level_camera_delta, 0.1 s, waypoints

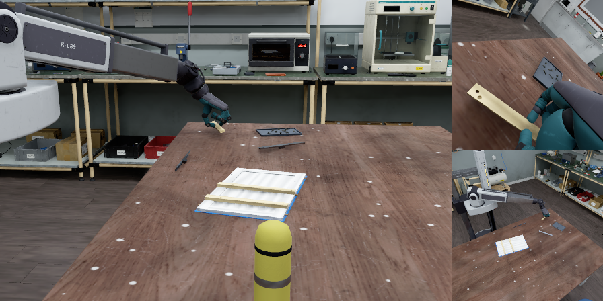R -33 384 1735, 0 100 0, 98 1 18, 0, tips 18 35 105, 19 60 104, 7 33 70, -8 28 64, -17 31 56. Base. Camera 1165, 0 26 97, 100 0 0

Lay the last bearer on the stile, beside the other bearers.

R500479500t501508494i501495497m500499500r500500499l501500501 B500500500
